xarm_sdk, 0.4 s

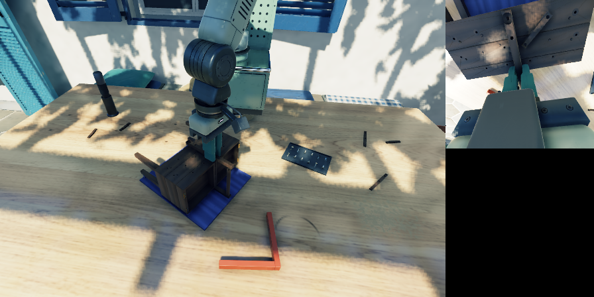R 432 -13 142, 0 0 -100, -87 50 0, 11. Camera 816 61 502, -74 -9 -66, -14 99 1
arm.set_servo_cartesian([432.5, -13.5, 142.2, -179.9, 0.2, -119.7])
arm.set_gripper_position(95)

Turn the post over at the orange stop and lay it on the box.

arm.set_servo_cartesian([430.8, -16.1, 133.0, -179.9, 0.2, -119.7])
arm.set_gripper_position(71)
